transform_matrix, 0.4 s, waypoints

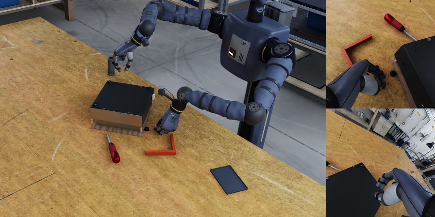R 640 -200 250, 0 -1 -100, 91 -42 1, 14, tips 15 32 124, 23 61 125, 6 61 125, -10 40 66, -21 39 59. L 566 7 25, 2 -67 -74, -61 -60 53, 5, tips 15 -37 124, 24 -59 126, 6 -56 126, -10 -40 66, -21 -39 59. Base. Camera 1475 1273 1152, -50 -67 -55, -83 56 6
right matrix: 0.421 0.907 0.003 0.640 0.907 -0.421 -0.008 -0.200 -0.006 0.006 -1.000 0.250; gripper: 0.014; thumb: 0.015 0.032 0.124; index: 0.023 0.061 0.125; middle: 0.006 0.061 0.125; ring: -0.010 0.040 0.066; little: -0.021 0.039 0.059
left matrix: 0.796 -0.606 0.017 0.566 -0.440 -0.596 -0.672 0.007 0.417 0.527 -0.741 0.025; gripper: 0.005; thumb: 0.015 -0.037 0.124; index: 0.024 -0.059 0.126; middle: 0.006 -0.056 0.126; ring: -0.010 -0.040 0.066; little: -0.021 -0.039 0.059
base: 0.000 0.000 0.000

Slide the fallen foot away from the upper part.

right matrix: 0.421 0.907 0.003 0.640 0.907 -0.421 -0.008 -0.199 -0.006 0.006 -1.000 0.251; thumb: 0.015 0.033 0.124
left matrix: 0.795 -0.606 0.015 0.565 -0.441 -0.596 -0.672 0.008 0.416 0.528 -0.741 0.046; gripper: 0.004; thumb: 0.015 -0.038 0.124; index: 0.024 -0.055 0.125; ring: -0.010 -0.040 0.067
